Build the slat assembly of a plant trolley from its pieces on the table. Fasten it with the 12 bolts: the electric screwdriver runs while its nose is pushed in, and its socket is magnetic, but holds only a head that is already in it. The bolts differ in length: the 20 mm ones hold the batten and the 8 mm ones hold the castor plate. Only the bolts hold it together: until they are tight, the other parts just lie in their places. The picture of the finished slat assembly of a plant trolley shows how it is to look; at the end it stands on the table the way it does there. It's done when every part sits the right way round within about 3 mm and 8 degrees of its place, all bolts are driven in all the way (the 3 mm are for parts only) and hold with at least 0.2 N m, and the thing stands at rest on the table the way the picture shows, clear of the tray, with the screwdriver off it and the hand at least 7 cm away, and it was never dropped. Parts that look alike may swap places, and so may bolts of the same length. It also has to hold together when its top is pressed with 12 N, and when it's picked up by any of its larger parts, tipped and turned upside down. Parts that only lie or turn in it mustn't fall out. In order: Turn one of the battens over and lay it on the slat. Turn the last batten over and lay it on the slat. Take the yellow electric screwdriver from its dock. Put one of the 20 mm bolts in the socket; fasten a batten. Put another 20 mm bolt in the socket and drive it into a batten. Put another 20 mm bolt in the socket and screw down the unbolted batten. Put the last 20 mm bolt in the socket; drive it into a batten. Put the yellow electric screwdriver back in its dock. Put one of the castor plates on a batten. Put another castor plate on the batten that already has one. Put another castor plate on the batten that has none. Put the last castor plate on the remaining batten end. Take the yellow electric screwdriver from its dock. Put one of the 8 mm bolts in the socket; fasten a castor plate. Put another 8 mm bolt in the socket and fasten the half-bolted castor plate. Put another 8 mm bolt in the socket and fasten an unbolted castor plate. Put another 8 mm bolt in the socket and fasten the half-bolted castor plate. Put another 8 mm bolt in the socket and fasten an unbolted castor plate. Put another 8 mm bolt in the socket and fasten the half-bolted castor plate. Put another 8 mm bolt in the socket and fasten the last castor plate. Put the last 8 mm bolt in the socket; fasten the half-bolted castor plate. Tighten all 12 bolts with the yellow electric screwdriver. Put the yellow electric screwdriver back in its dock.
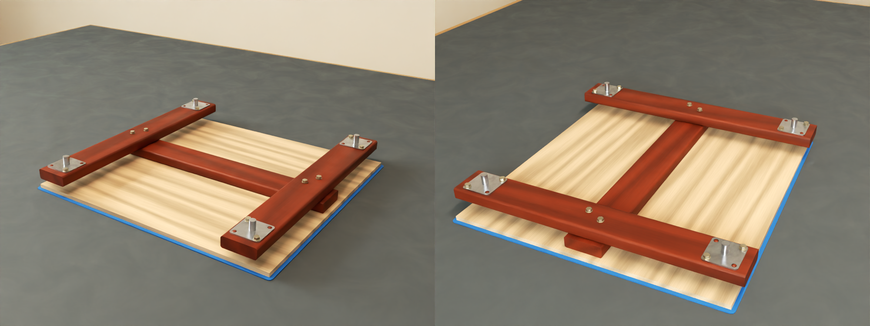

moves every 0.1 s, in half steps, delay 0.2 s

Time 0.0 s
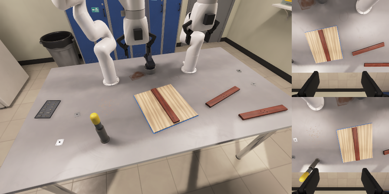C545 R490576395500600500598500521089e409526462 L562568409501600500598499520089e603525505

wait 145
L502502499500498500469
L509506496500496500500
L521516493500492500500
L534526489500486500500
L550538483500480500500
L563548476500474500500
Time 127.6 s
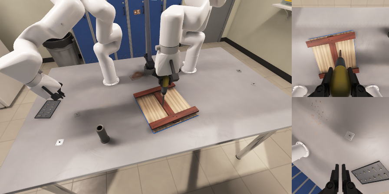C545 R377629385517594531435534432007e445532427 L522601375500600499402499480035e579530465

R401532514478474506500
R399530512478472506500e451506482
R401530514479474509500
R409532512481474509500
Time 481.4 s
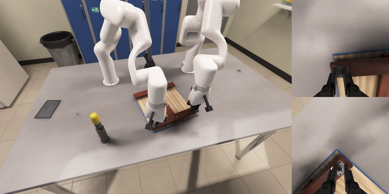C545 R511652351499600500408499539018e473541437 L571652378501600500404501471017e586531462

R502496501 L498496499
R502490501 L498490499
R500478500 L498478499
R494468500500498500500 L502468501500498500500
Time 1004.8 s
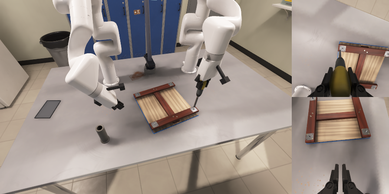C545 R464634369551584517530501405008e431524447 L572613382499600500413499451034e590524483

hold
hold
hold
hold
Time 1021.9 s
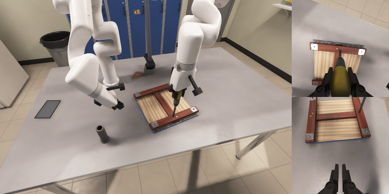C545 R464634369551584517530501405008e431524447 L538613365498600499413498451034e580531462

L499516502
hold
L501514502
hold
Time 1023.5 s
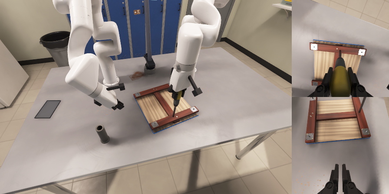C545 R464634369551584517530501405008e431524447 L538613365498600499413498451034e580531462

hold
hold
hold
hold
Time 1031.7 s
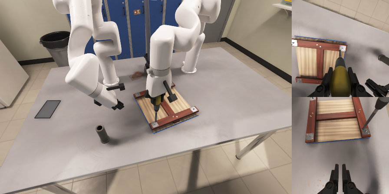C545 R464634369551584517530501405008e431524447 L512612356498600499413498451034e567544448

L499500498
hold
hold
L501500502
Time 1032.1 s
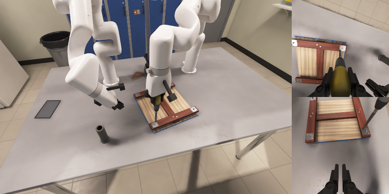C545 R464634369551584517530501405008e431524447 L512612357499600499413499451034e567544448

L501502504
L501508502
L499514502
L500520500
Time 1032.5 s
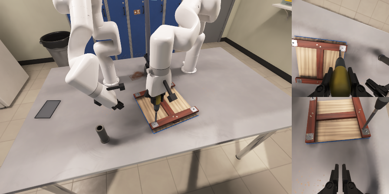C545 R464634369551584517530501405008e431524447 L512612357499600499413498451034e567544449

L500520500
L500520500
hold
hold
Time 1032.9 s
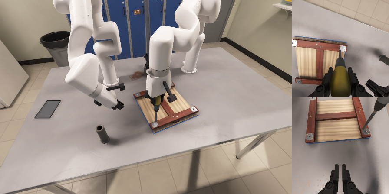C545 R464634369551584517530501405008e431524447 L512613356499600499413499451034e567544448

hold
hold
hold
hold
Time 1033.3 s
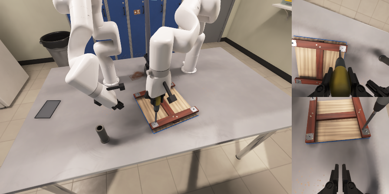C545 R464634369551584517530501405008e431524447 L512613356499600499413499451034e567544448

hold
hold
hold
hold
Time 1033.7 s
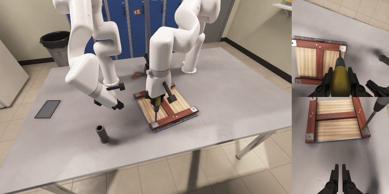C545 R464634369551584517530501405008e431524447 L512613356499600499413499451034e567544448

hold
hold
hold
hold
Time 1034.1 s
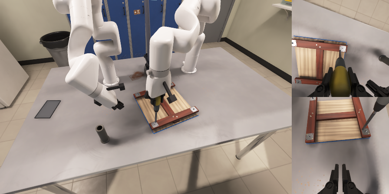C545 R464634369551584517530501405008e431524447 L512613356499600499413499451034e567544448

hold
hold
hold
hold
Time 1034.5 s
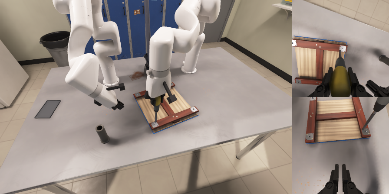C545 R464634369551584517530501405008e431524447 L512613356499600499413499451034e567544448

hold
hold
hold
hold
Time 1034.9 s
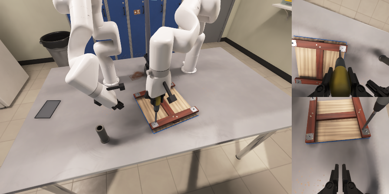C545 R464634369551584517530501405008e431524447 L512613356499600499413499451034e567544448

L502512501
L501508502
L502500501
L500496500
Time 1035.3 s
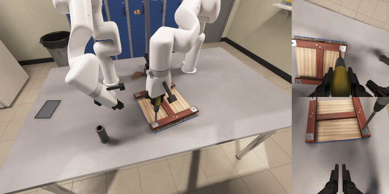C545 R464634369551584517530501405008e431524447 L512613356499600499413499451034e567544448

L500492500
L498486499
L497476495
L495470488
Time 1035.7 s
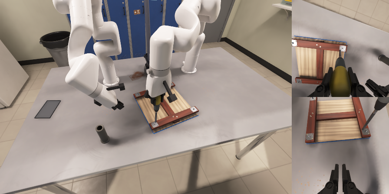C545 R464634369551584517530501405008e431524447 L512612357499600499413498451034e567544448

L492484477
L488500468
L488504468
L491502473
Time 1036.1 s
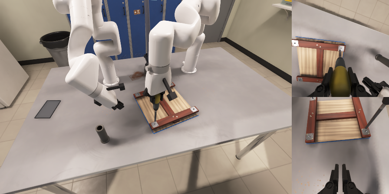C545 R464634369551584517530501405008e431524447 L511608354499600499413498451034e565547446

L494508484
L497512495
L498504499
L500500500
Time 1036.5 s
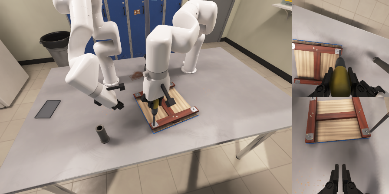C545 R464634369551584517530501405008e431524447 L509610348499600500413499451034e562555440

hold
hold
hold
hold
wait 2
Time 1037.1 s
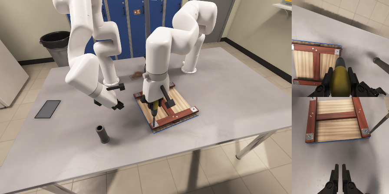C545 R464634369551584517530501405008e431524447 L509611348499600499413499451034e562555440

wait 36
L500500500
L500502500
L500502500
L498502499
hold
hold
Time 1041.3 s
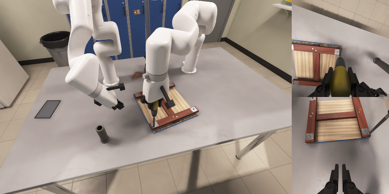C545 R464634369551584517530501405008e431524447 L509611348499600499413499451034e563555440

hold
L502500499
hold
L501500502
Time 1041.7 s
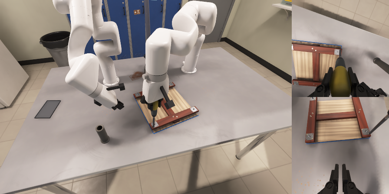C545 R464634369551584517530501405008e431524447 L508612348499600499413499451034e562555440

hold
L498500501
L496500499
L499500498
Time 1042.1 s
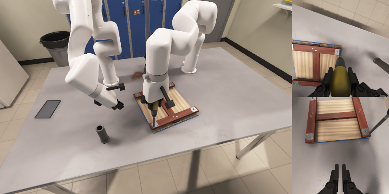C545 R464634369551584517530501405008e431524447 L509612348499600499413499451034e563555440

hold
L502498499
L504500501
L501502502
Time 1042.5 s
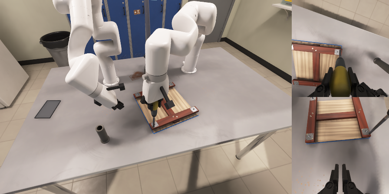C545 R464634369551584517530501405008e431524447 L509612348499600500413499451034e562556440

L499508502
L499514502
L500520500
L502520501
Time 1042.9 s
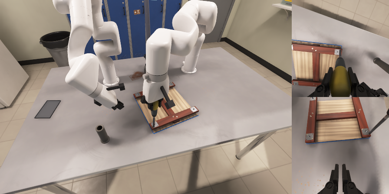C545 R464634369551584517530501405008e431524447 L509612348499600499413498451034e563554441

L502520501
hold
hold
hold
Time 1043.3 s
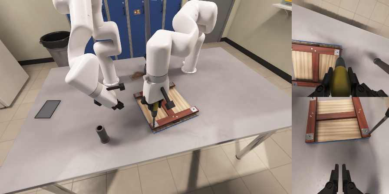C545 R464634369551584517530501405008e431524447 L509613348498600499414498450034e563554441

hold
hold
hold
hold
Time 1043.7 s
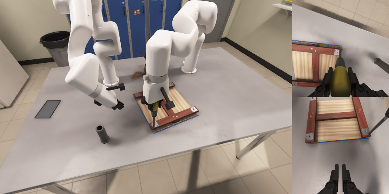C545 R464634369551584517530501405008e431524447 L509613348498600499413498451034e563554441

hold
hold
hold
hold
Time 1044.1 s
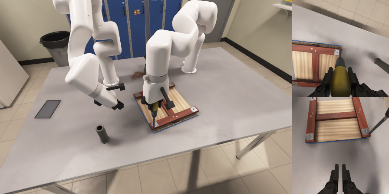C545 R464634369551584517530501405008e431524447 L509613348498600499413498451034e563554441

hold
hold
hold
hold
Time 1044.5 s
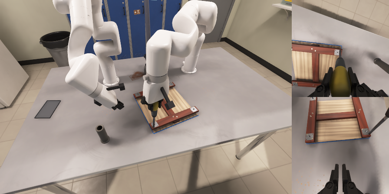C545 R464634369551584517530501405008e431524447 L509613348498600499413498451034e563554441

hold
hold
hold
hold
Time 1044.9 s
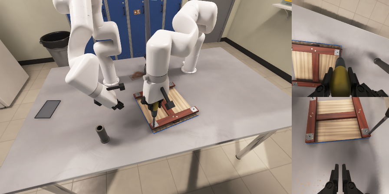C545 R464634369551584517530501405008e431524447 L509613348498600499413498451034e563554441

hold
hold
hold
hold
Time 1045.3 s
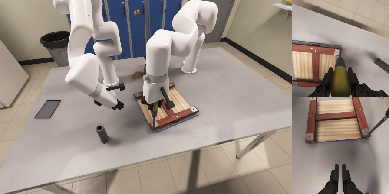C545 R464634369551584517530501405008e431524447 L509613348498600499413498451034e563554441

hold
hold
hold
hold
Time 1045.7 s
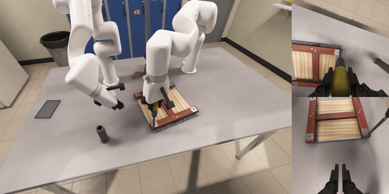C545 R464634369551584517530501405008e431524447 L509613348498600499413498451034e563554441

hold
hold
L499512502
L500510500
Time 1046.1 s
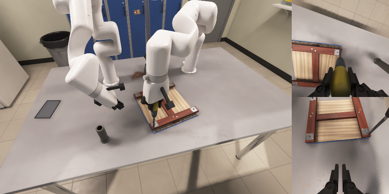C545 R464634369551584517530501405008e431524447 L509613348498600499413498451034e563554441

L500506500
L500500500
L501488502
L502476507
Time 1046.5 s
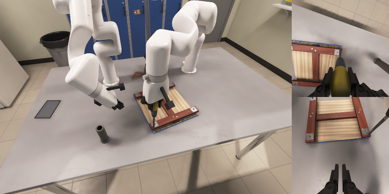C545 R464634369551584517530501405008e431524447 L509612348499600499413498451034e563555441

L503458511
L500446521
L492450535
L480454549
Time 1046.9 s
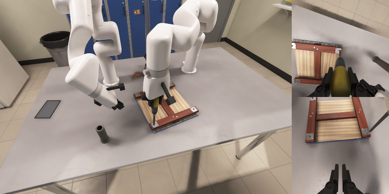C545 R464634369551584517530501405008e431524447 L509607350499600499413498450034e563553442

L471456560
L462466569
L454474577
L446484589
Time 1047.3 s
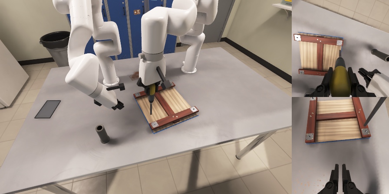C545 R464634369551584517530501405008e431524447 L504598361499600499413498451034e564546448

L448492591
L453500597
L461508595
L466516592
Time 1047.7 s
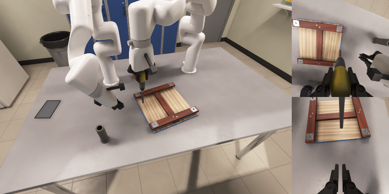C545 R464634369551584517530501405008e431524447 L493595380499600499413498451034e565538459

L470526587
L472534577
L480538559
L487538540
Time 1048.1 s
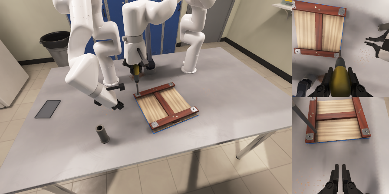C545 R464634369551584517530501405008e431524447 L486600400499600499413498451034e568532469

L491534525
L497526512
L501520502
L500512500
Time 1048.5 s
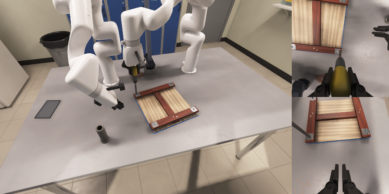C545 R464634369551584517530501405008e431524447 L483608408499600499413498451034e568530472

L500504500
hold
hold
hold
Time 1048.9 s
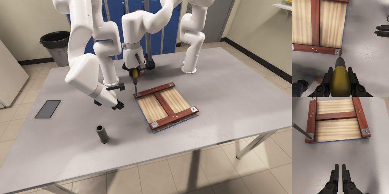C545 R464634369551584517530501405008e431524447 L483611408498600499413498451034e568530472

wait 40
L500500500
L498500499
L498502499
L500502500
L500502500
L500502500
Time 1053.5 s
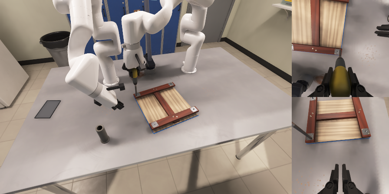C545 R464634369551584517530501405008e431524447 L483611408498600499413498451034e568530472

hold
L498500499
hold
L502500499
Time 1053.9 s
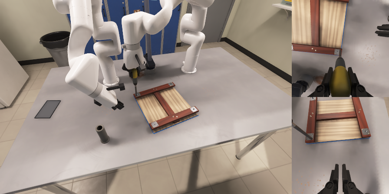C545 R464634369551584517530501405008e431524447 L483612408498600499413498451034e568530472

L504500499
L506500502
L501502502
L497502503
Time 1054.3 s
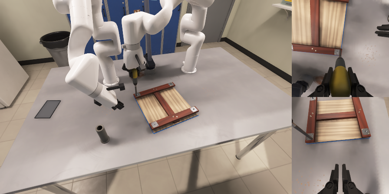C545 R464634369551584517530501405008e431524447 L483612408498600499413498451034e568530472

L496502501
L498502499
L501502496
hold
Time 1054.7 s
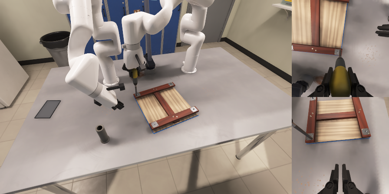C545 R464634369551584517530501405008e431524447 L483612408499600499413498451034e568530472

L502504501
L503506503
L503510503
L501514502
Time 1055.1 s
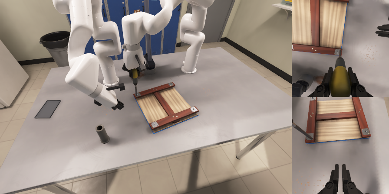C545 R464634369551584517530501405008e431524447 L483612408498600500413498451034e568531472

L500516500
L502516501
L501516502
hold
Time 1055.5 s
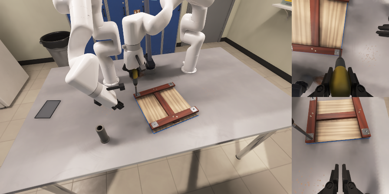C545 R464634369551584517530501405008e431524447 L483613408498600499413498451034e568530472

L501512502
hold
hold
hold
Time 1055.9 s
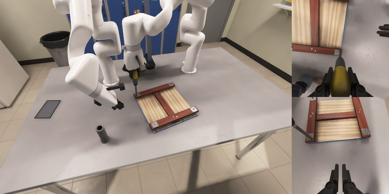C545 R464634369551584517530501405008e431524447 L483613408498600499413498451034e568530472

hold
hold
hold
hold
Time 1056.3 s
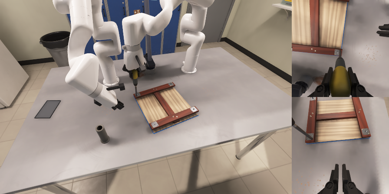C545 R464634369551584517530501405008e431524447 L483613408498600499413498451034e568530472

hold
hold
hold
hold
